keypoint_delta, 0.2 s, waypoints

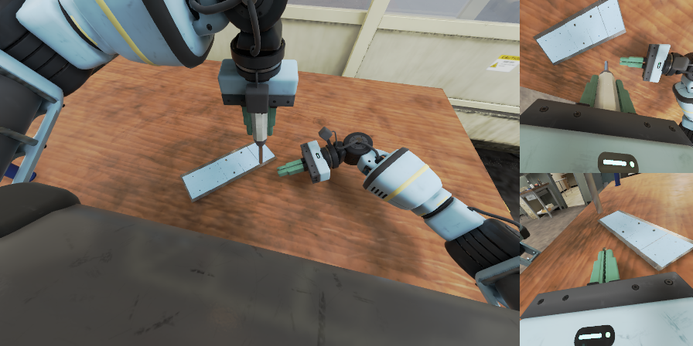R 64 429 271, -94 30 -15, -15 2 99, 2. L 0 250 262, 2 100 5, 100 -2 -6, 30. Base. Camera 1252, 0 85 53, 100 0 0

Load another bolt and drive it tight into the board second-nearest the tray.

R471508499496486504497485495 L510510505481501488511499486 B500500500
